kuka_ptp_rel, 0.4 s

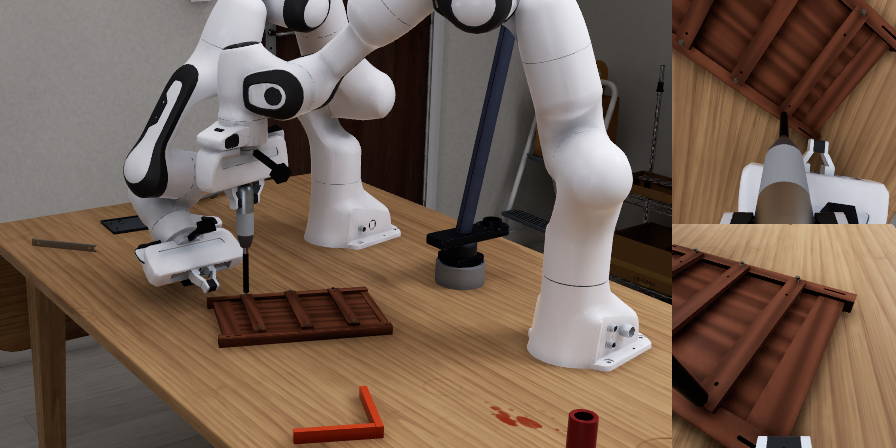R joints 34 32 -24 133 92 69 19, 491 -147 45, -7 85 -53, 100 9 0, 0. L joints 33 19 21 114 -9 50 -17, 432 -115 211, -1 1 -100, 97 25 0, 32. Camera 1359 1529 774, -54 -78 -31, -83 56 2

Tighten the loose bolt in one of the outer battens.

L: PTP_REL {A1 -0.11, A2 -0.35, A3 0.08, A4 -0.05, A5 0.17, A6 0.37, A7 -0.15}
L: GRIP(0.4)
